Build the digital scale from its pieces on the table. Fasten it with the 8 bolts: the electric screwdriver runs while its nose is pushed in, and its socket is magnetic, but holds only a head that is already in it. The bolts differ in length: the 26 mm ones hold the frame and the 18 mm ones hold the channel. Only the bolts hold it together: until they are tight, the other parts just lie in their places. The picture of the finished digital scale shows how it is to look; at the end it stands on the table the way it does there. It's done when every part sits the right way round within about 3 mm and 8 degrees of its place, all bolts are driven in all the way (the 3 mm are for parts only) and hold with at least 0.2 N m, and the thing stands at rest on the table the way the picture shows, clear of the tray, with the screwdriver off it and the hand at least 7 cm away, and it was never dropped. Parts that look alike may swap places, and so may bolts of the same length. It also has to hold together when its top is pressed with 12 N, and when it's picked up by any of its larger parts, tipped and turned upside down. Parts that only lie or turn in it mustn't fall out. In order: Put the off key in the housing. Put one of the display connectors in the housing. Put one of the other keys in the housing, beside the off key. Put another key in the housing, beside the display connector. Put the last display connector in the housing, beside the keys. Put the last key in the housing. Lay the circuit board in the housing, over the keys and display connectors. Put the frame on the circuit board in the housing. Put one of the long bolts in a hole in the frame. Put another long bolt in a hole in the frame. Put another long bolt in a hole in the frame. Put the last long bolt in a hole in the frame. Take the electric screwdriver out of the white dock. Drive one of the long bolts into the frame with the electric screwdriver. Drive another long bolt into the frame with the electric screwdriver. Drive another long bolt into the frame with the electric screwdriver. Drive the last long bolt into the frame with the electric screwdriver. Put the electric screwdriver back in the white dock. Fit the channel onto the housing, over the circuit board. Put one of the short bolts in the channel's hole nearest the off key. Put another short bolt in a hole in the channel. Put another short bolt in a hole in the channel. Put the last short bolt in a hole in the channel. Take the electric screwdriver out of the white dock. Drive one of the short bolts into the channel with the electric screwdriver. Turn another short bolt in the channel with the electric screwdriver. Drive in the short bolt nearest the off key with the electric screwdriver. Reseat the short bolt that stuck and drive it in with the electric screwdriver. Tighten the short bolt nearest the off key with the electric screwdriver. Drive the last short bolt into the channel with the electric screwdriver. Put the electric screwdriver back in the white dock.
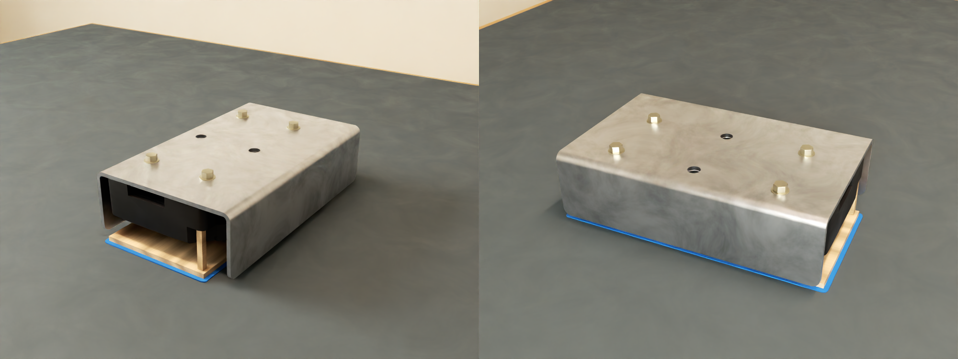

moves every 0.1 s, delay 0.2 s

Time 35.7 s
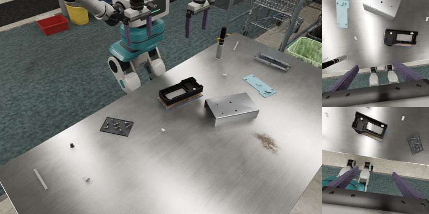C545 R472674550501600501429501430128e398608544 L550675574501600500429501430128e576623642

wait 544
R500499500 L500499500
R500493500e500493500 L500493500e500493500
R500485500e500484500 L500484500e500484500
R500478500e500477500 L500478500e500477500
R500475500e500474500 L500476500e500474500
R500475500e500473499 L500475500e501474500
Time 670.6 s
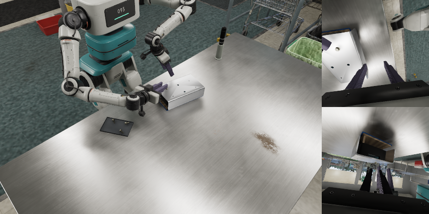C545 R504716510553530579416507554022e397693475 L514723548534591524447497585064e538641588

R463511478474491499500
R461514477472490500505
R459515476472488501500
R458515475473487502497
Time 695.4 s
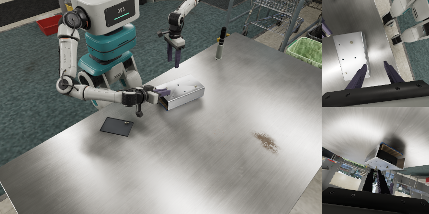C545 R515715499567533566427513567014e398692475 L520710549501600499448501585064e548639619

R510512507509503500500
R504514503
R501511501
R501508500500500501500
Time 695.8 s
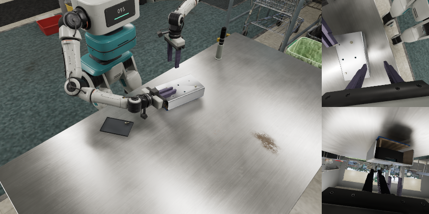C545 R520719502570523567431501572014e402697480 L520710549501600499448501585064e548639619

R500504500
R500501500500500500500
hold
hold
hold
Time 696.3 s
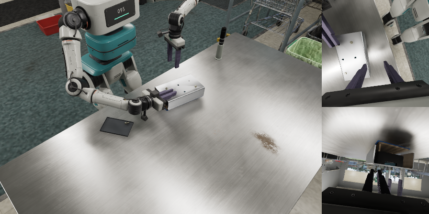C545 R520721503570523567431501572014e402698480 L520710549501600499448501585064e548639619

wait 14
R499500500
R499501499499500499500
R499502499
R500503500
R500503500
R500503500
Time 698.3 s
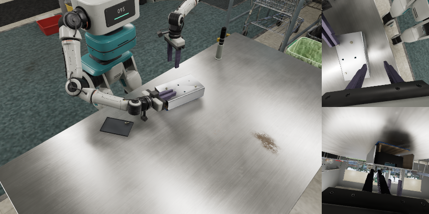C545 R520722502570523567431502572014e402698480 L520710549501600499448501585064e548639619

hold
hold
hold
hold
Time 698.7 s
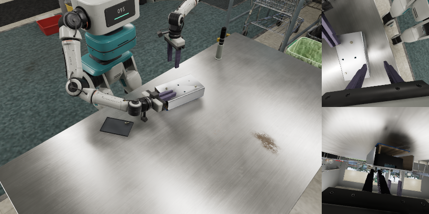C545 R520723502570523567431502572014e402698481 L520710549501600499448501585064e548639619

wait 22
R500501500
R500502500
R500503500
R500504500
R500503500500500500515
R500501500500500500508
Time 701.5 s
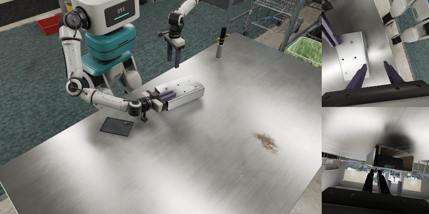C545 R520724502570523567431502572014e403698481 L520710549501600499448501585064e548639619

hold
hold
hold
hold
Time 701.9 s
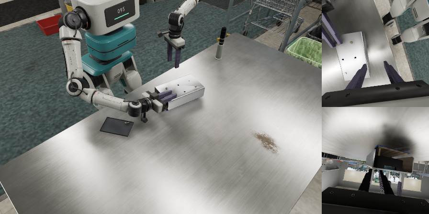C545 R520724502570523567431502572022e403698481 L520710549501600499448501585064e548639619

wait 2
R499499499
R497497497
R495492495
R492485493
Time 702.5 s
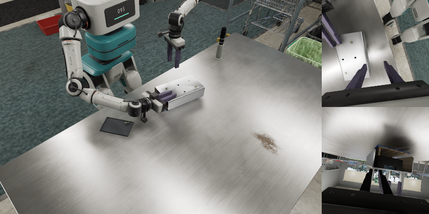C545 R519723502570523567431502572022e402698481 L520710549501600499448501585064e548639619

R487481490499501501500
R481482487498501502500
R474489484498501504500
R468498480497502505500
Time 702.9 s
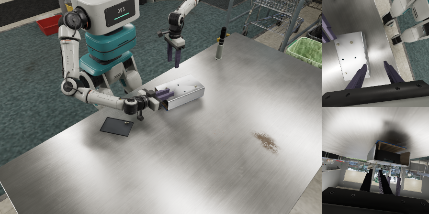C545 R514716497571526566432502573022e395695477 L520710549500600499448501585064e548639619

R462507477495504506500
R457514477495504508500
R456517476495504508500
R456516474494504508500
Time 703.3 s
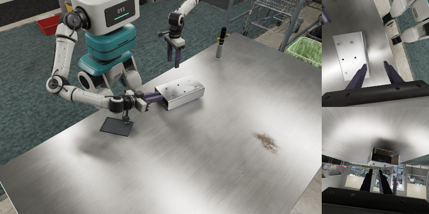C545 R497719488571537560435500576022e379688473 L520710549500600499448501585064e548639619

R456516473494504508500
R456517474495504508500
R455518475495504508500
R455519475494505508500
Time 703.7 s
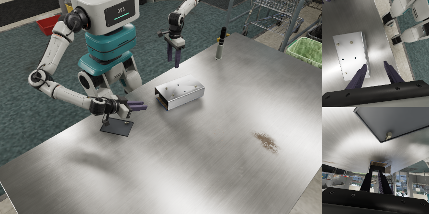C545 R477726476570550551441500581022e364679472 L520710549500600499448501585064e548639619

R459518477494505507500
R466515479495504507500
R474512483497503506500
R481507488498502504500
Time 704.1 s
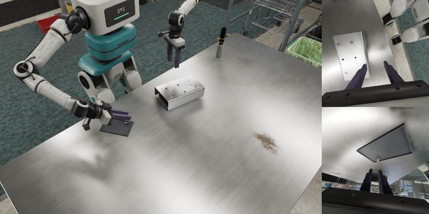C545 R459734465567562541447501585022e353669473 L520710549500600499448501585064e548639619

R488504493
hold
hold
hold
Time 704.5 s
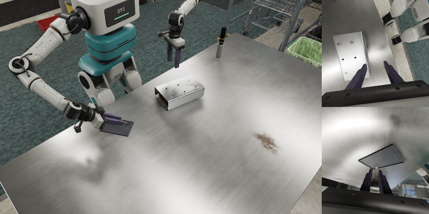C545 R454736462565565539449501586022e351666473 L520710549501600499448501585064e548639619

hold
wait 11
R501502501
R504505503499501500500
R507508505
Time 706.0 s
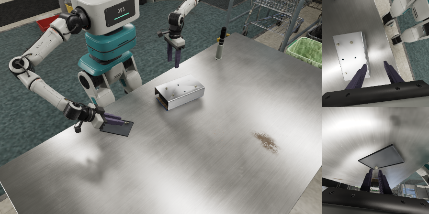C545 R454736462565565539449501586022e351666473 L520710549501600499448501585064e548639619

R511511506500501500500
R512512506
R510510506500501500500
R507506504
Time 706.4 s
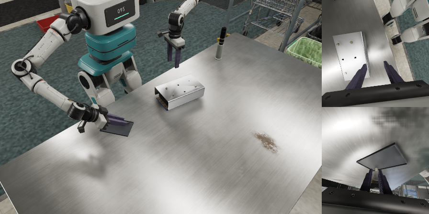C545 R458741465566565538450501586022e353670474 L520711549501600499448501585064e548639619

R504504502500500500486
hold
hold
hold
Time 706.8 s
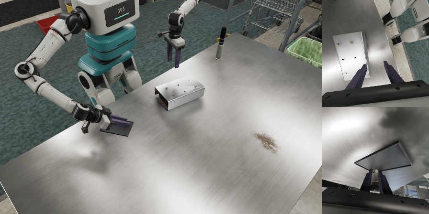C545 R460742465566565537450501587016e355672474 L520710549501600499448501585064e548639619

R500500501
hold
hold
R500495500
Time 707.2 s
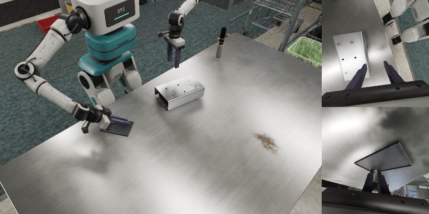C545 R460742466566565537450501587013e354672474 L520710549501600499448501585064e548639619

R500488500
R500484500
R500483500
R500488500
